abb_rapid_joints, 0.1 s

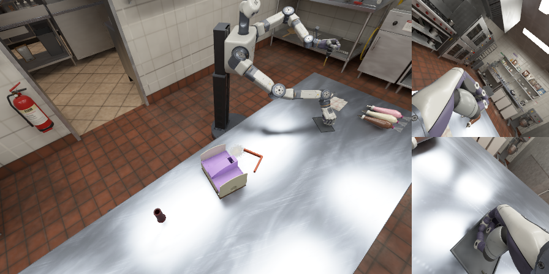R joints 60 11 -53 41 13 -72 73, 753 -233 -1, 0 -1 -100, 71 -70 1, 0, tips 18 39 106, 19 52 108, 6 44 71, -9 41 63, -21 40 58. L joints 109 48 -121 105 -18 -41 -150, 704 149 378, 61 -79 1, -79 -61 -4, 0, tips 18 -32 123, 21 -41 122, 5 -34 118, -10 -39 74, -22 -37 73. Torso joints 650. Base. Camera 375 -1476 1075, -28 60 -75, 93 36 -7
T_ROB_R: MoveAbsJ [59.8,11.1,-52.6,41.4,12.6,-72.5,73.3], vmax, fine, tool0;
T_ROB_R: g_MoveTo 0.0;
T_ROB_R: Set_thumb [17.6,38.7,106.2];
T_ROB_R: Set_index [19.1,51.7,108.0];
T_ROB_R: Set_middle [6.3,43.9,71.4];
T_ROB_R: Set_ring [-9.5,40.5,63.5];
T_ROB_R: Set_little [-20.9,39.9,57.6];
T_ROB_L: MoveAbsJ [109.1,48.1,-121.0,104.6,-17.8,-40.9,-149.5], vmax, fine, tool0;
T_ROB_L: g_MoveTo 0.0;
T_ROB_L: Set_thumb [17.9,-31.8,122.6];
T_ROB_L: Set_index [21.4,-40.5,122.0];
T_ROB_L: Set_middle [4.6,-33.8,117.7];
T_ROB_L: Set_ring [-9.8,-38.7,74.4];
T_ROB_L: Set_little [-21.9,-37.3,72.8];
Set_torso [649.7];
Set_base [0.0,0.0,0.0];

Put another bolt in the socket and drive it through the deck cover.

T_ROB_R: MoveAbsJ [59.9,11.5,-52.4,42.9,12.7,-73.7,73.2], vmax, fine, tool0;
T_ROB_R: Set_thumb [17.7,39.4,105.9];
T_ROB_R: Set_index [19.1,49.8,107.0];
T_ROB_R: Set_middle [6.2,43.8,71.0];
T_ROB_R: Set_ring [-9.5,40.3,62.6];
T_ROB_R: Set_little [-20.9,39.9,56.6];
T_ROB_L: MoveAbsJ [109.6,48.1,-121.2,104.8,-17.2,-40.8,-150.0], vmax, fine, tool0;
T_ROB_L: Set_thumb [22.0,-48.8,117.2];
T_ROB_L: Set_index [14.4,-24.0,111.2];
T_ROB_L: Set_middle [4.3,-32.8,117.0];
T_ROB_L: Set_ring [-10.0,-39.8,66.2];
T_ROB_L: Set_little [-21.5,-39.5,59.7];
Set_base [0.0,-0.2,0.0];
